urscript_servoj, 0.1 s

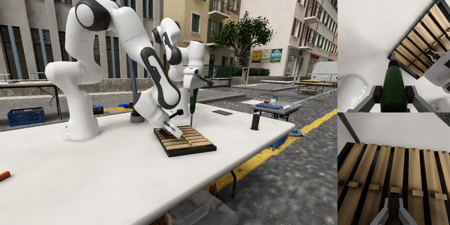R joints 8 33 33 131 137 20 1, 417 6 40, 18 70 -69, 97 -25 1, 0. L joints -10 -32 44 159 29 49 27, 366 175 227, -1 -1 -100, 31 -95 1, 38. Camera 1008 -524 355, -76 61 -25, 62 78 2
servoj([0.1415, 0.5701, 0.5726, 2.2920, 2.3899, 0.3462, 0.0133]) # right
rq_move(255) # right
servoj([-0.1721, -0.5536, 0.7672, 2.7780, 0.5115, 0.8557, 0.4673]) # left
rq_move(135) # left

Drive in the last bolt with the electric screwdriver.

servoj([0.1457, 0.5803, 0.5678, 2.2878, 2.3909, 0.3446, 0.0092]) # right
servoj([-0.1652, -0.5586, 0.7808, 2.7922, 0.5161, 0.8361, 0.4785]) # left
rq_move(167) # left
